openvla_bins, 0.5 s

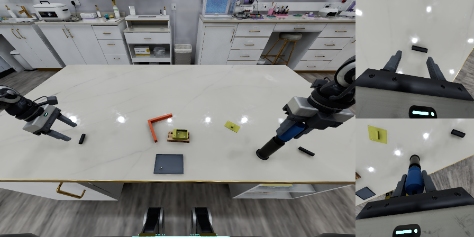R 359 46 384, 0 67 74, 97 19 -17, 37. L -471 56 518, 33 57 75, 21 73 -65, 66. Base. Head 0 48. Camera 1238, 0 -67 -74

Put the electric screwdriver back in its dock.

128 129 129 128 128 128 142 128 128 128 128 128 128 153 128 128 128 128 128
